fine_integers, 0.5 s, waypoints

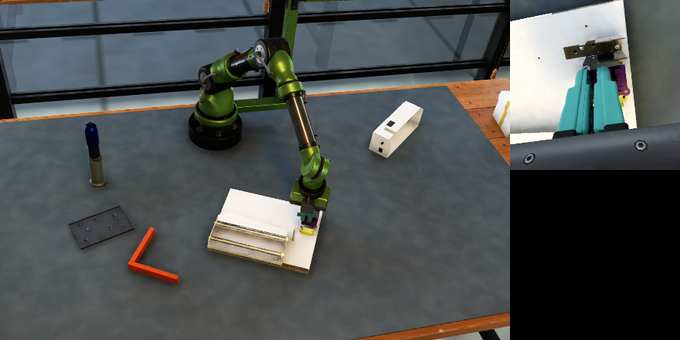R 437 167 54, -18 9 -98, 46 89 0, 7. Camera 1477 -307 1243, -70 21 -68, 23 97 7
43730,16719,5355,-6925,-28622,-719,720

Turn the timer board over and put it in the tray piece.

43593,16680,4311,-7002,-28869,-660,38
